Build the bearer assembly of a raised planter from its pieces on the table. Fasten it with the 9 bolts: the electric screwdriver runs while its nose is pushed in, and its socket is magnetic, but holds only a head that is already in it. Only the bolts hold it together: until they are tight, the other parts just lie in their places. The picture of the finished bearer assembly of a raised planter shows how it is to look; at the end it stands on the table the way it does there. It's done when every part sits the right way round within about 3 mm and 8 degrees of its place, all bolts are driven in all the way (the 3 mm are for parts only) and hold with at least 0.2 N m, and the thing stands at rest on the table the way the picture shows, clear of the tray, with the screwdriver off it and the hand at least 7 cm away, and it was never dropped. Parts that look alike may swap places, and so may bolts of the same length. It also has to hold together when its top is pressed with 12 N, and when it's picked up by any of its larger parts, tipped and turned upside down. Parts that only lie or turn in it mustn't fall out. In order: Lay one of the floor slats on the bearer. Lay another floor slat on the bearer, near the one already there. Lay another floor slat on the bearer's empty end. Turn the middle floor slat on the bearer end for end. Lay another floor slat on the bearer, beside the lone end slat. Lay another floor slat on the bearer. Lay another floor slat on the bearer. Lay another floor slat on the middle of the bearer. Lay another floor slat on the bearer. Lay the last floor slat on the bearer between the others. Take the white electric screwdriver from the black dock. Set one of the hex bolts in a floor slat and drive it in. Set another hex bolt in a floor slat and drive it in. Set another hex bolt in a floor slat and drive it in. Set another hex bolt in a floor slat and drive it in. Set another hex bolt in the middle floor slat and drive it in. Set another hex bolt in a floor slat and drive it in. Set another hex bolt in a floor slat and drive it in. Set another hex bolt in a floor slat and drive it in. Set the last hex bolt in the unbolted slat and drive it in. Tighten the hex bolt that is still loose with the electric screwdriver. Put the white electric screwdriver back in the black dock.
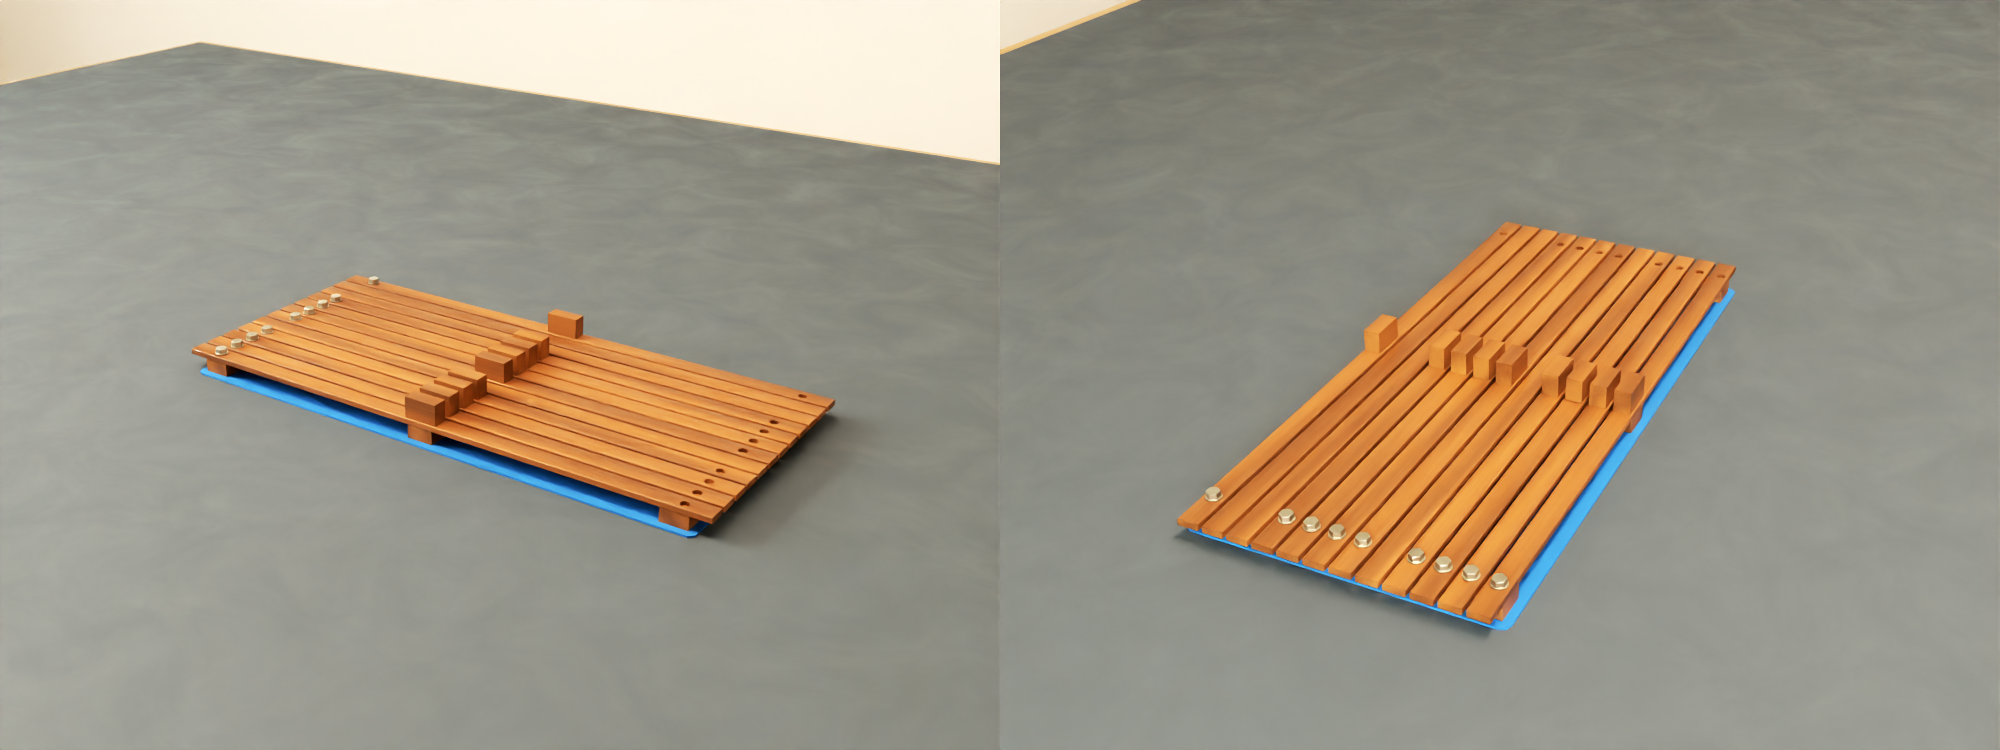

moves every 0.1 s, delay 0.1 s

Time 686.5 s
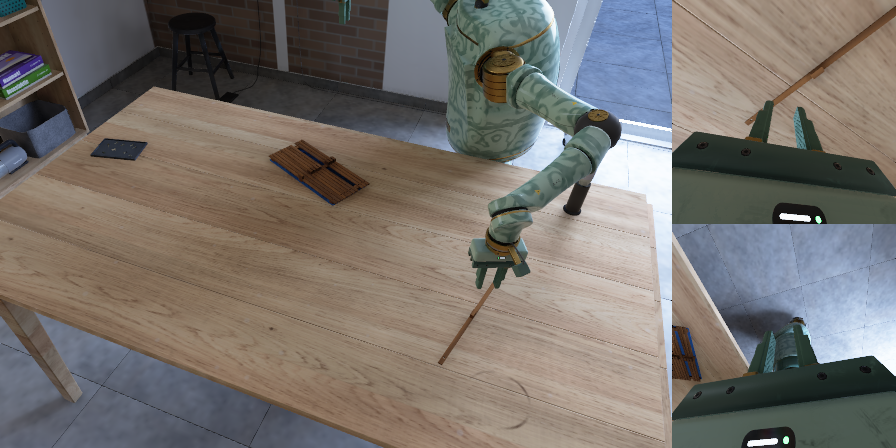C542 R506671695500600500540500592027e558637743 L587723442500600500401500487030e639648488

L493496491500482500504e491502496
L493496491500482500500
L493496491500481500497
L493496492500481500500
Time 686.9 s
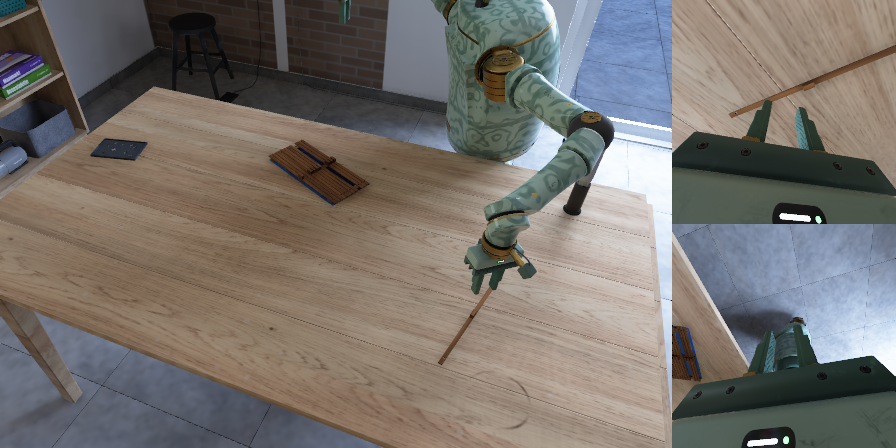C542 R506671695499600500540500592027e558637743 L584722439500600500407501464034e634648486

L493496492499482500500
L494496492499482500500
L494496491500482500500
L493496492500482500500
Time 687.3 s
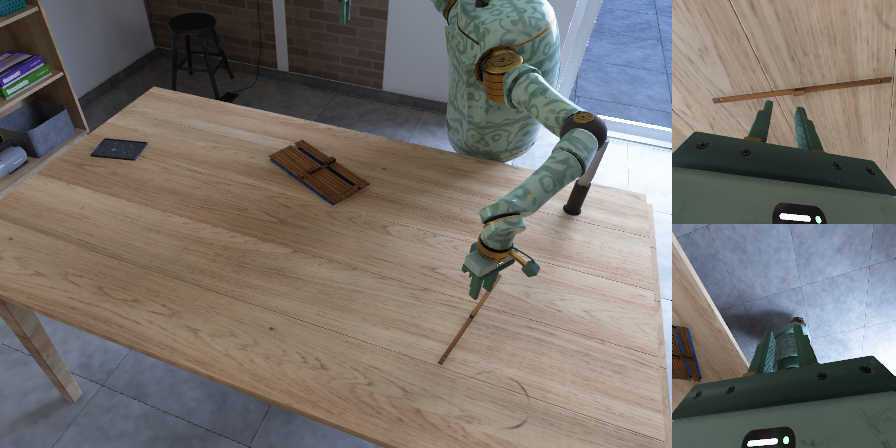C542 R506671695500600500540500592027e558637743 L581720435500600500420500439031e630648485

L493498492500482500500
L494503493500485500500
L496509494500488500500
L498513497499493500500
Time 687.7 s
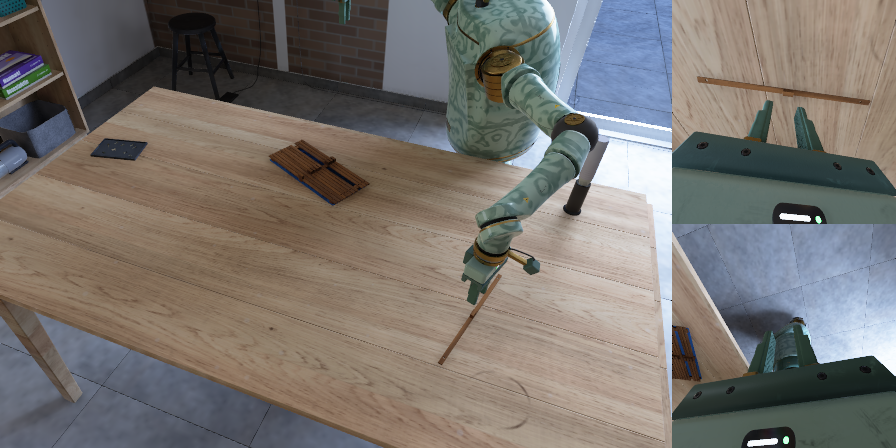C542 R506671695499600500540500592027e558637743 L578720432501600501437501422031e625649484

L500512499
L501507501
hold
hold
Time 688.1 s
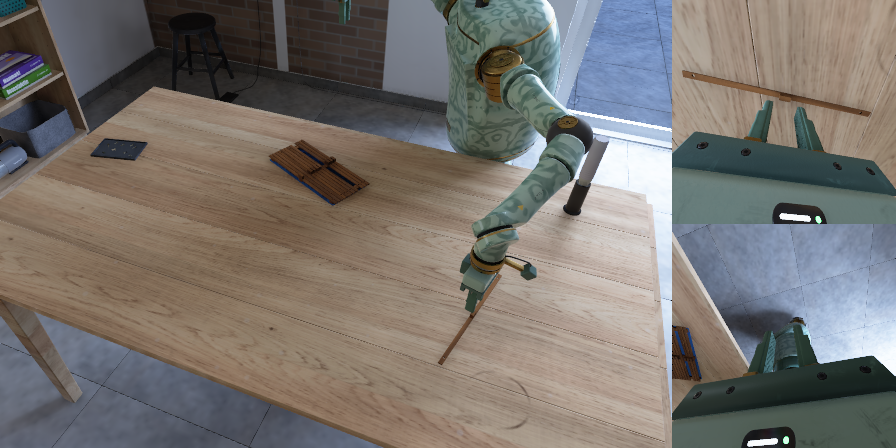C542 R506671695500600500540500592027e558637743 L578725432501600500441500419031e624649483

hold
L500500500
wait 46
L500500500
L500506500
L500512499501499500500
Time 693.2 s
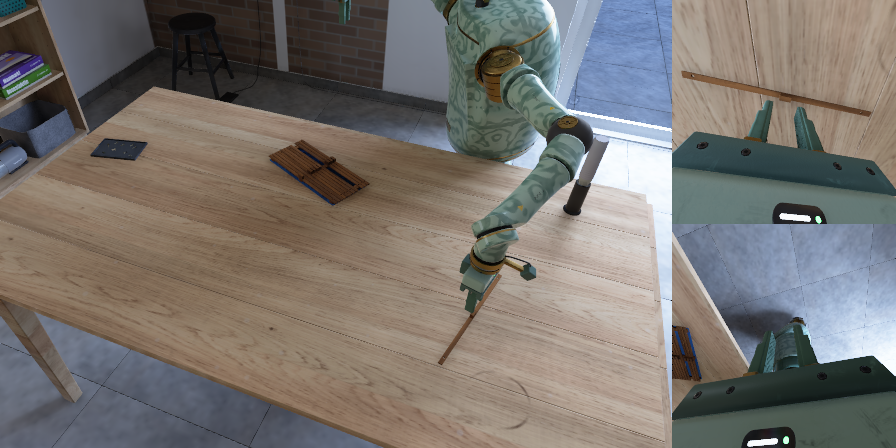C542 R506671695500600500540500592027e558637743 L578726432501600500440500420031e624650483

L500515499
L500513499
L500511500
L500509500
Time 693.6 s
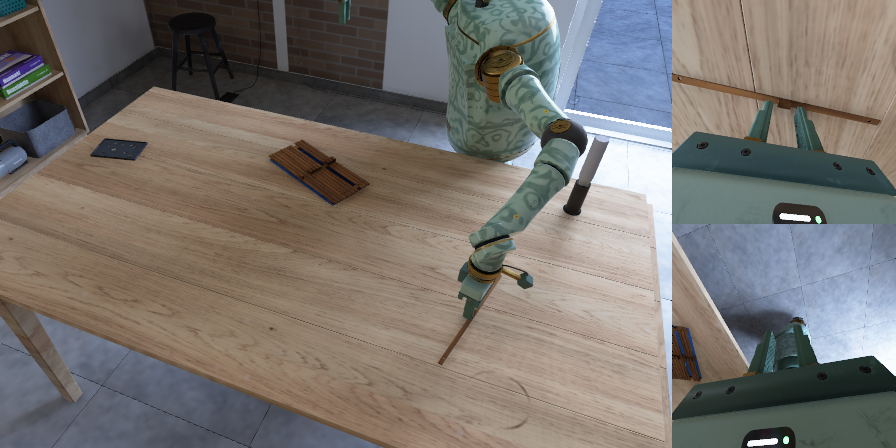C542 R506671695500600500540500592027e558637743 L578732432501600501441501419031e621651483

L500505500
hold
hold
L501500500500500500469
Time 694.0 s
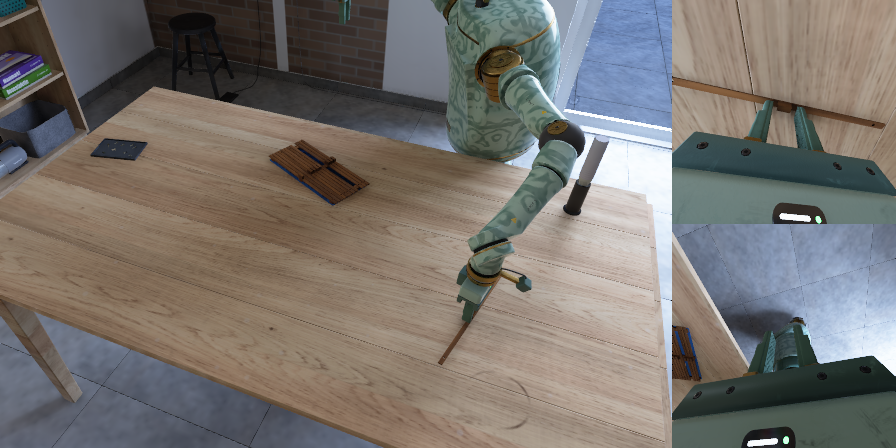C542 R506671695500600500540500592027e558637743 L578733431501600501441501419029e620652483

L501500500
hold
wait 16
L500496500
L500488500
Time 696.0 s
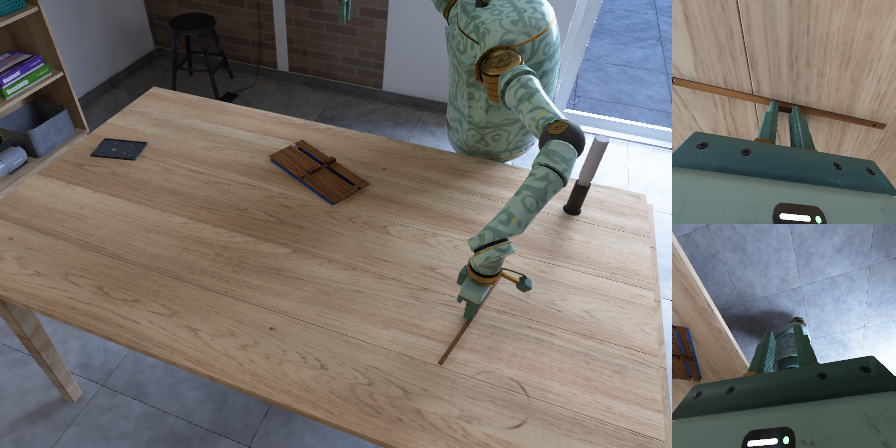C542 R506671695500600500540500592027e558637743 L578733431501600501441501419016e621651483

L499481503500499500500e510498502
L495477510500497500500
L489480519500494500500
L481489531500491500500
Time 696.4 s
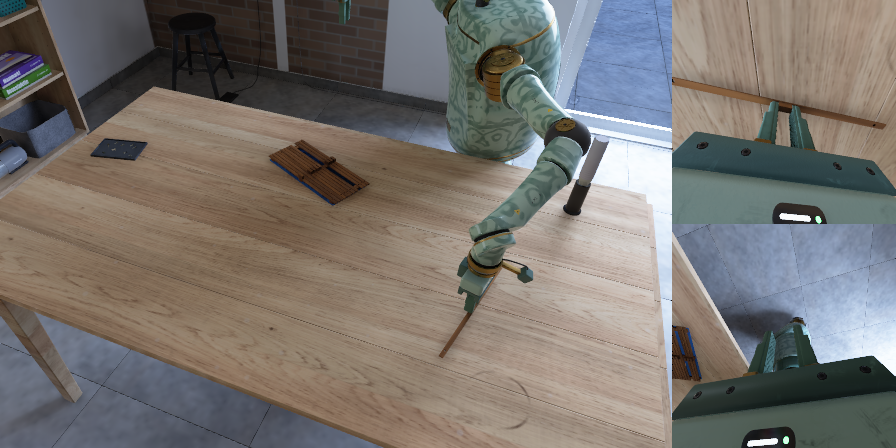C542 R506671695500600500540500592027e558637743 L576725434500600500444500417016e625650484

L475497541500489500500
L474500545501488500500
L473500546501487501500
L472500546501487500500
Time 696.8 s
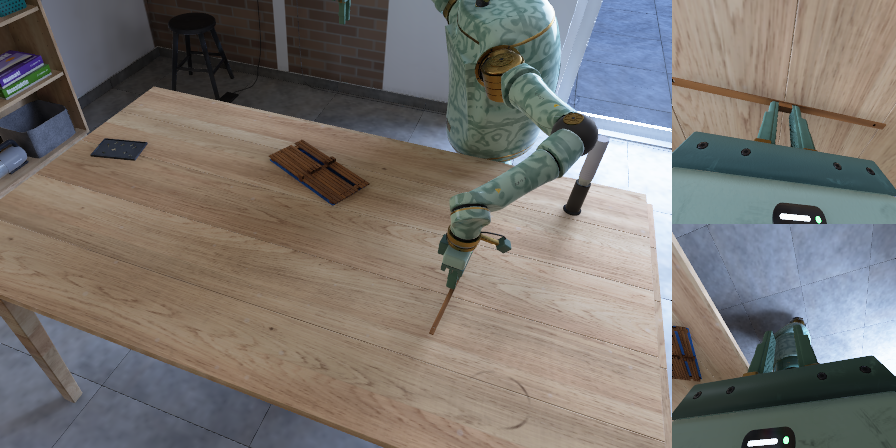C542 R506671695500600500540500592027e558637743 L566723451500600500458500409016e626647484

L472501545501487500500
L473500545501487500500
L473500546501487500500
L472499545500488500500
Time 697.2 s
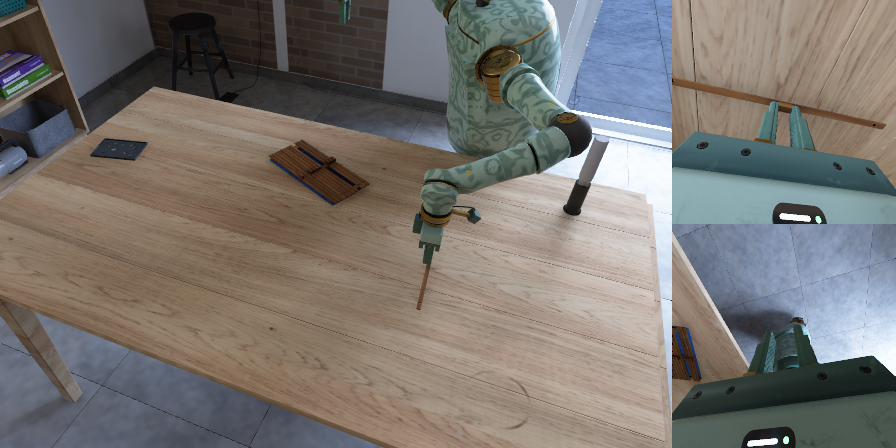C542 R506671695500600500540500592027e558637743 L554723470500600500477500403016e620648483

L472500545501488500500
L473500544501487500500
L473499544500487500500
L473499545500487501500
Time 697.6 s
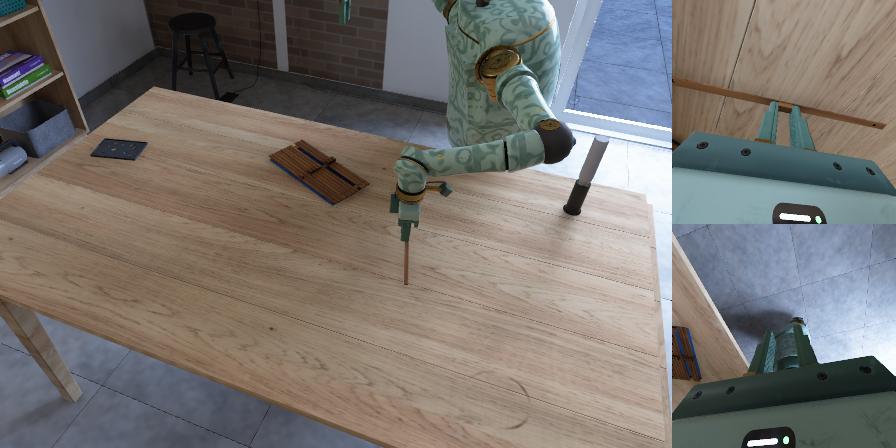C542 R506671695500600500540500592027e558637743 L540723492501600501497501400016e609653482

L473500545500487501500
L473500545500487500500
L473500545501487500500
L473499545501487500500
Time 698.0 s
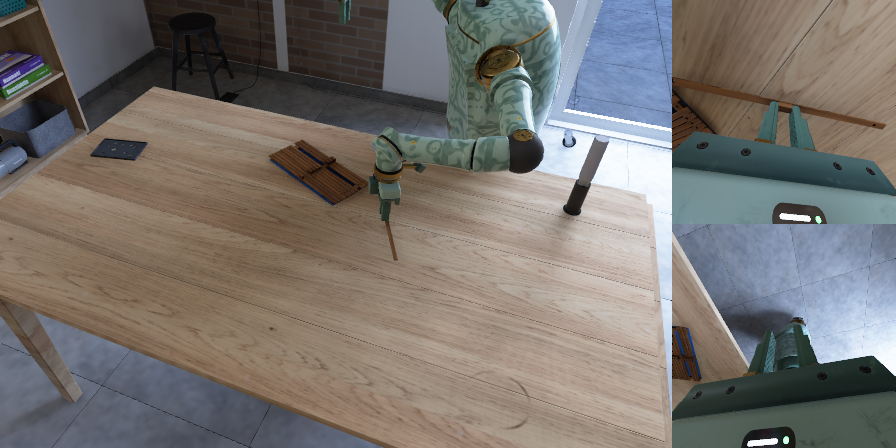C542 R506671695500600500540500592027e558637743 L529724509500600500514500401016e594661484

L474498545500487500500
L473498545500487501500
L473499545500488501500e457508517
L473500545500488500500
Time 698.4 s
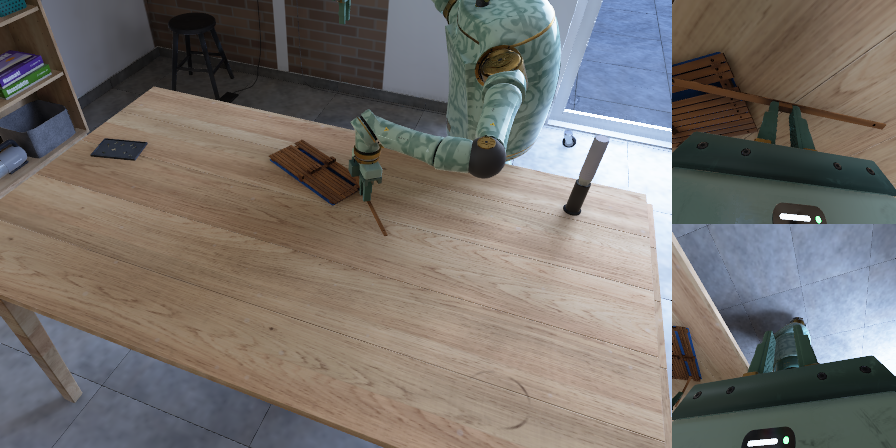C542 R506671695499600500540500592027e557637743 L517723528500600501533501406016e576666490

L473499545500487500500
L473497545501487501500
L474498545501487501500
L473499545500487501500
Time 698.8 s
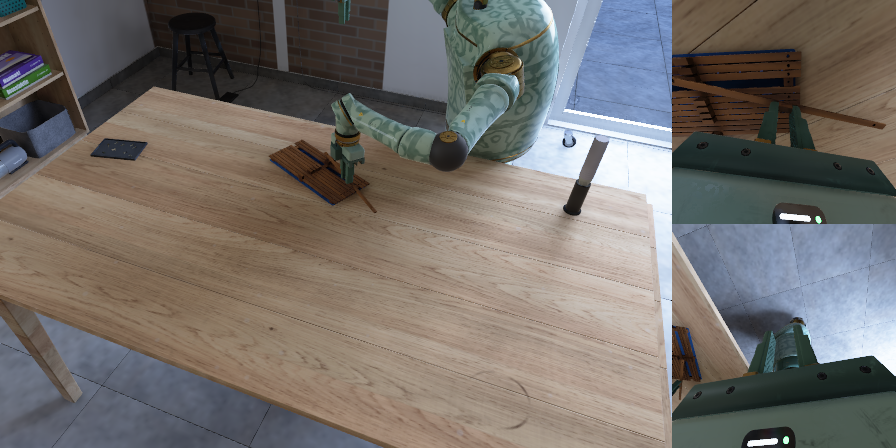C542 R506671695499600500540500592027e557637743 L505723547500600501550501413016e558667501

L473500543500488501500
L476500539500489501500
L480499532501490501500
L486499523501493501500
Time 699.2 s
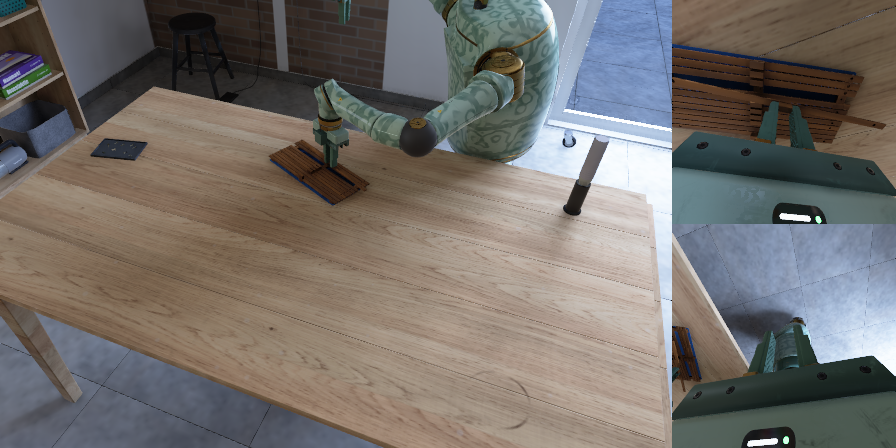C542 R506671695500600500540500592027e557637743 L494723565500600500564500423016e545667515

L491500515500496501500
L496500507500498500500
hold
hold
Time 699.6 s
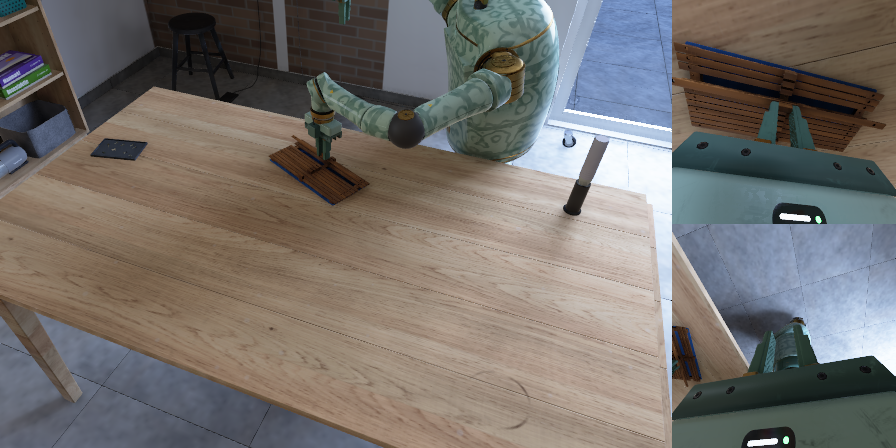C542 R506671695500600500540500592027e557637743 L491723570500600500569500427016e543667519

L501500499
hold
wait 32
L500502500
L500507500
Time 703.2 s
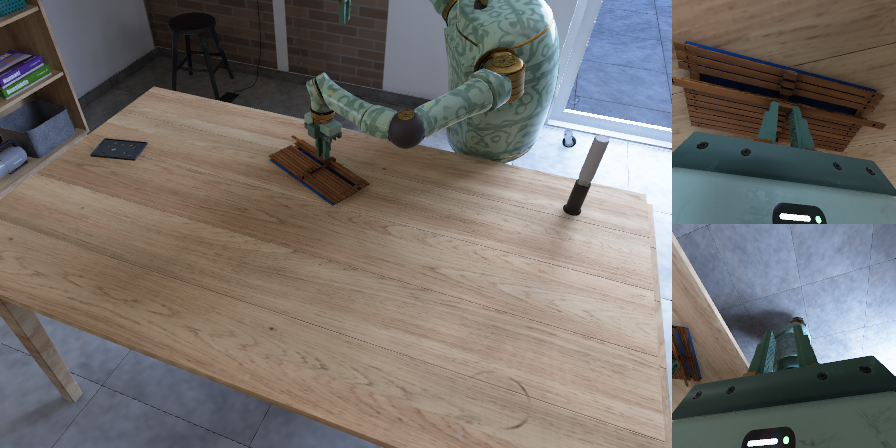C542 R506671695500600500540500592027e557637743 L491723570500600501568501427016e543667519

L500512500
L500513500
L500511500
L501508500
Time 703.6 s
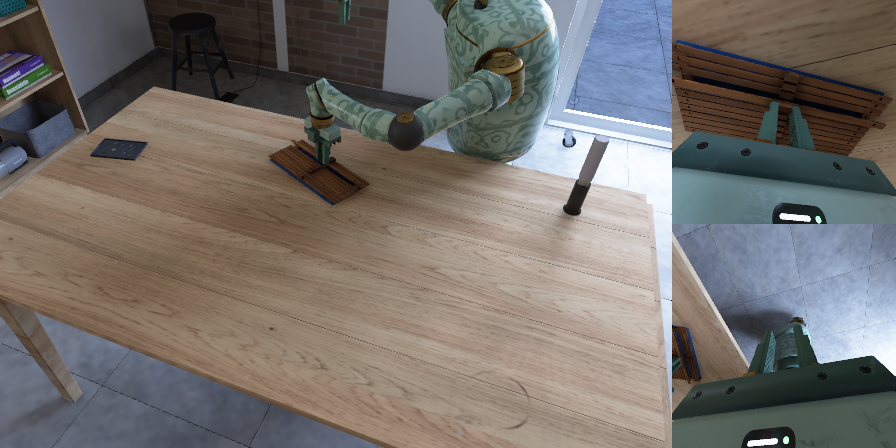C542 R506671695500600500540500592027e557637743 L490728570500600501568500427016e543670520

L501505500
L500503500
L500502500501500500500
L501502500
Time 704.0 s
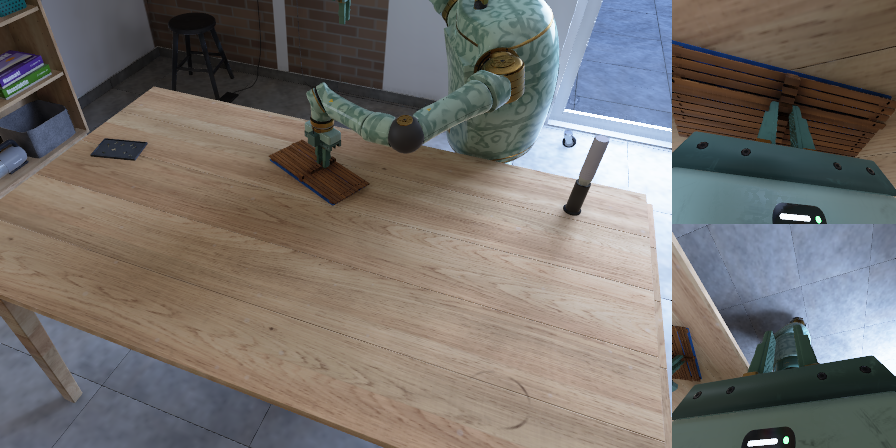C542 R506671695500600500540500592027e557637743 L490731570500600501568501427016e543671520

hold
hold
hold
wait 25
L500500499500500500515
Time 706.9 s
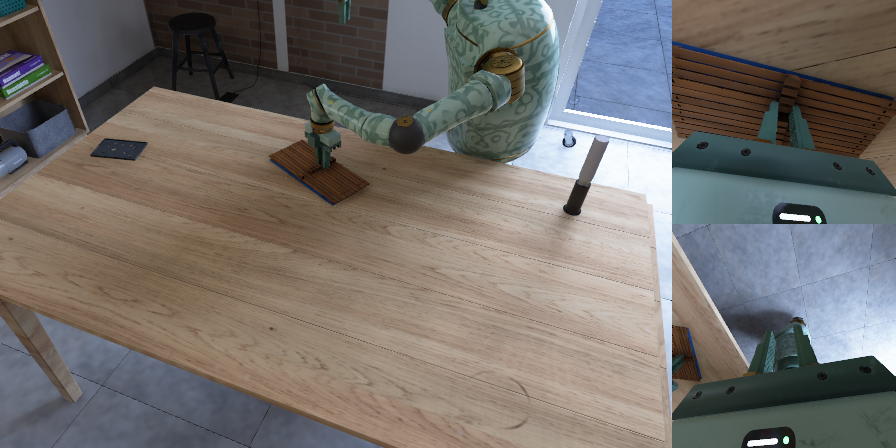C542 R506671695500600500540500592027e557637743 L490731570500600502568501427018e543672520

L500500499500500500510
hold
hold
hold
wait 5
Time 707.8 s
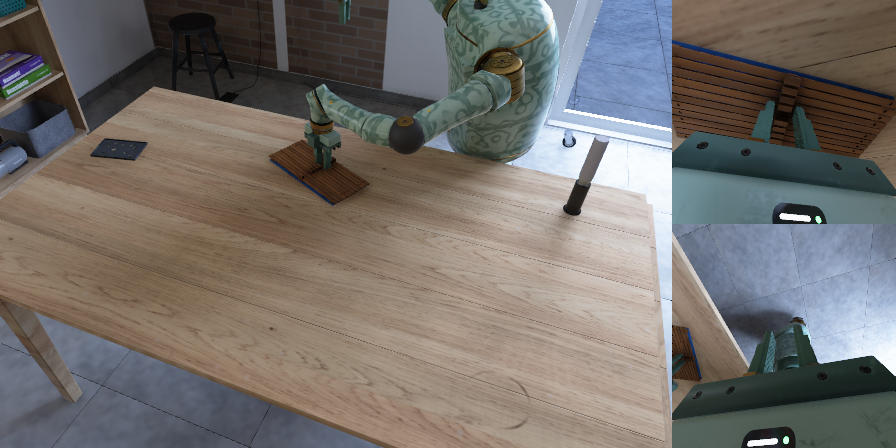C542 R506671695500600500540500592027e557637743 L490731570500600502568501427026e543672520

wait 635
L501497500
L501490501
L501481499500501500504
L504472492500504500500
L507465484500507500500
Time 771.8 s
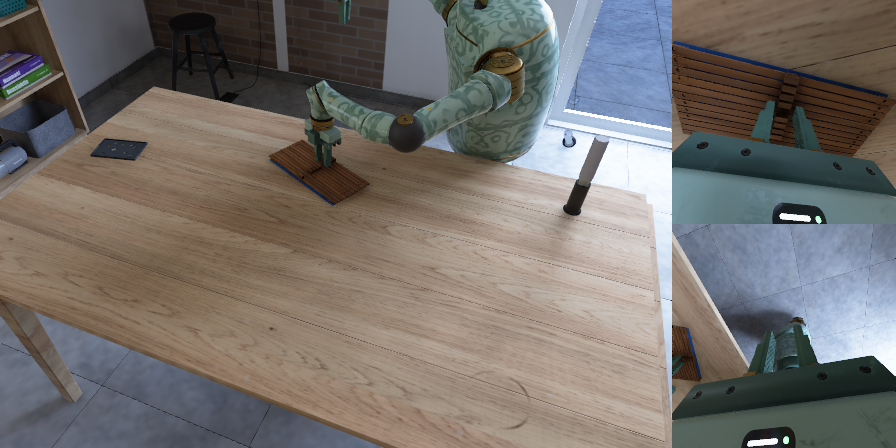C542 R506671696500600500540500592027e557637743 L491724568500600502566501425030e544668518

L511462476500511500500
L514461471500514500500
L515461468500514500500
L514461468499514499505
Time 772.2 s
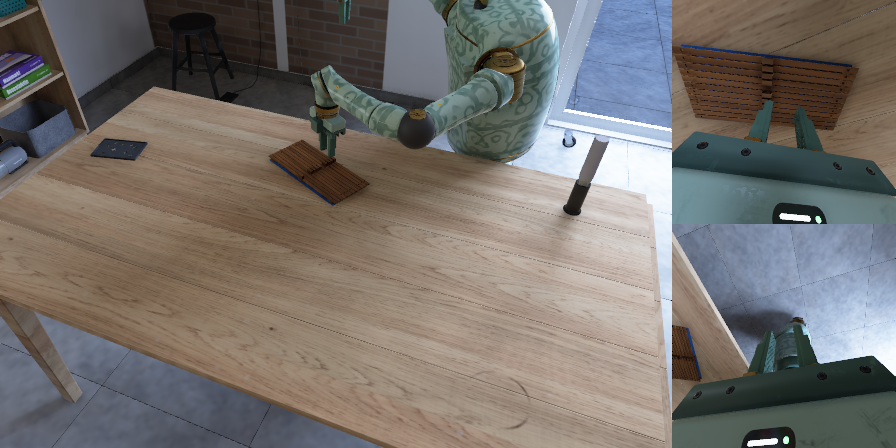C542 R506671695500600500540500592027e557637743 L496710559499600502554502416030e550659508

L514462468499515499500
L515461467500515499500
L515461467500515499500
L515460467499515500504
